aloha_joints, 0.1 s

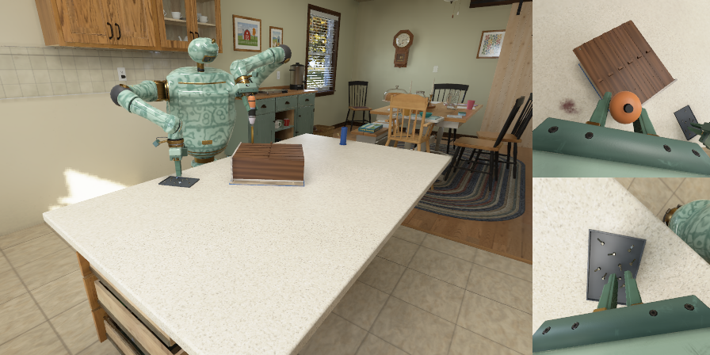R joints 106 33 -116 87 -108 79 132, 557 -196 799, 0 0 -100, -98 19 0, 14. L joints 150 37 -117 130 120 -94 135, 466 177 1051, 48 17 -86, 34 -94 0, 35. Torso joints 238. Base. Camera 1854 -268 1240, -88 33 -35, 35 94 0
[2.622, 0.651, -2.040, 2.267, 2.092, -1.648, 2.351, 0.32, 1.849, 0.576, -2.017, 1.527, -1.885, 1.371, 2.300, 0.13, 0.238, 0.000, 0.000, 0.000]

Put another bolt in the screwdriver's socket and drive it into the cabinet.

[2.618, 0.645, -2.040, 2.259, 2.091, -1.647, 2.348, 0.00, 1.849, 0.576, -2.017, 1.526, -1.885, 1.371, 2.300, 0.13, 0.238, 0.000, 0.000, 0.000]
